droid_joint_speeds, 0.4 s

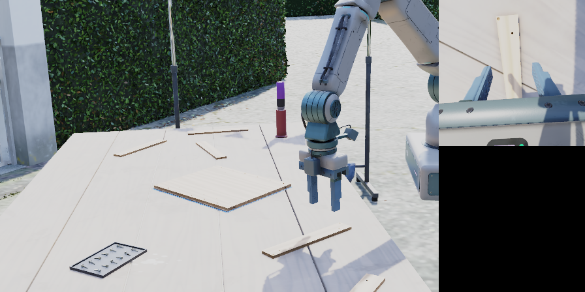R joints -34 38 15 108 -15 38 11, 397 341 83, -3 -4 -100, -73 68 0, 58. Torso joints 505. Base. Camera 373 1703 574, 18 -95 -25, -98 -18 -4

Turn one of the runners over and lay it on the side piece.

[-0.10, 0.62, -0.01, -1.11, 0.04, 0.77, -0.11, 0.47, 0.000, 0.000, 0.000, 0.000]
